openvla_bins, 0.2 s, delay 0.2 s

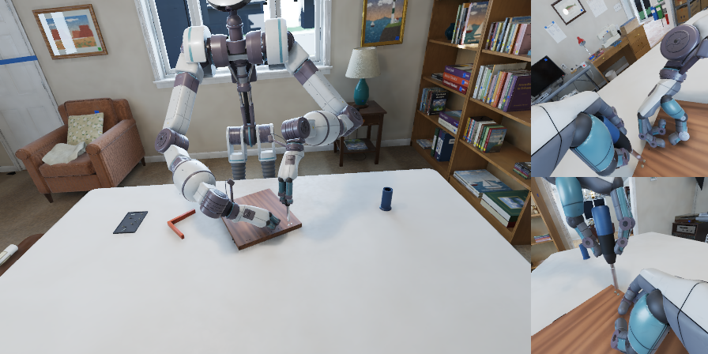R 15 180 1169, 41 37 83, 84 20 -50, 0, tips 24 43 133, 27 73 136, 8 54 93. L 84 73 1091, 8 88 47, 21 -48 85, 21, tips 22 -37 153, 34 -80 154, 9 -76 154. Base. Camera 760, -9 -87 -49

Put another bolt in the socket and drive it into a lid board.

124 125 127 128 130 129 0 128 128 128 128 128 128 128 128 128 125 124 128 127 127 130 13 128 128 128 128 128 128 128 128 128 128 128 128
